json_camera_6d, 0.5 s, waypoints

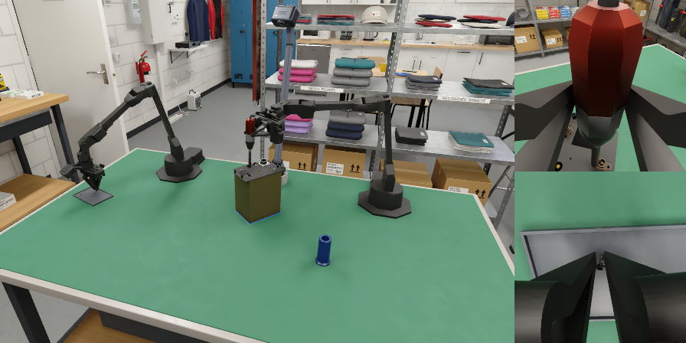R -697 72 1450, 0 89 46, 84 26 -48, 6. L -26 -135 1204, -70 55 -46, -69 -34 64, 33. Camera 1507, 0 -89 -45
{"right": {"position": [-0.697, 0.072, 1.450], "rotation": [0.547, -0.384, 0.744, 0.837, 0.256, -0.483], "gripper": 0.006}, "left": {"position": [-0.026, -0.135, 1.204], "rotation": [-0.200, -0.762, -0.616, -0.689, -0.337, 0.642], "gripper": 0.033}}

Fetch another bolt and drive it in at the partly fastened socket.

{"right": {"position": [-0.698, 0.077, 1.453], "rotation": [0.552, -0.382, 0.741, 0.834, 0.258, -0.488], "gripper": 0.012}, "left": {"position": [-0.025, -0.135, 1.204], "rotation": [-0.200, -0.762, -0.616, -0.688, -0.338, 0.642], "gripper": 0.023}}
